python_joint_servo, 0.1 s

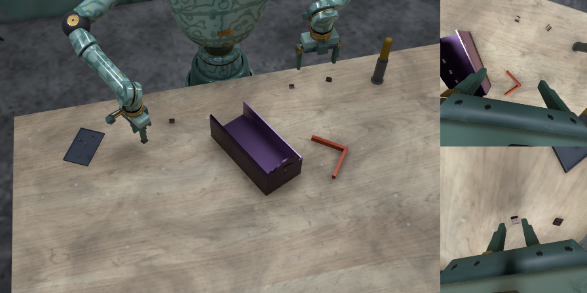R joints 66 62 -86 95 -130 81 70, 442 -371 61, 0 1 -100, -85 -53 0, 34. L joints 116 50 -111 110 129 -96 86, 455 242 281, 1 0 -100, 0 100 0, 110. Torso joints 348. Base. Camera 1671 -285 1621, -58 9 -81, 20 98 -3
right.servo_j([1.151, 1.083, -1.502, 1.656, -2.263, 1.415, 1.222])
right.gripper.move(0.034)
left.servo_j([2.023, 0.875, -1.938, 1.913, 2.252, -1.683, 1.497])
left.gripper.move(0.110)
torso.move(0.348)
base.move(0.000, 0.000, 0.000)

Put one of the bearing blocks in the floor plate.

right.servo_j([1.143, 1.075, -1.507, 1.651, -2.276, 1.405, 1.230])
right.gripper.move(0.037)
left.servo_j([2.023, 0.874, -1.939, 1.913, 2.252, -1.683, 1.498])
